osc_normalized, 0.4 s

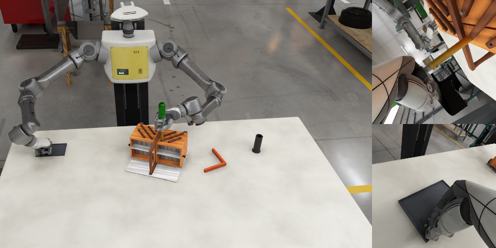R 542 -484 6, -15 -16 -98, -44 89 -8, 0, tips 19 44 122, 20 57 123, 7 47 75, -11 44 67. L 736 115 268, 89 -44 -11, 45 89 10, 0, tips 23 -65 115, 22 -42 71, 6 -40 72, -11 -39 64. Base. Camera 2077 -5 1333, -78 15 -60, 15 99 5

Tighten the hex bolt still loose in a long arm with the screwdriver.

[0.000, 0.000, 0.000, 0.000, 0.000, 0.000, 1.00, 0.000, 0.000, 0.000, 0.000, 0.000, 0.000, 0.000, 0.000, 0.000, 0.000, 0.000, 0.000, -0.001, 0.004, -0.006, 0.000, 0.000, 0.000, 1.00, 0.000, 0.000, 0.000, 0.000, 0.000, 0.000, 0.000, 0.000, 0.000, 0.000, 0.000, 0.000, 0.000, 0.000, 0.000]
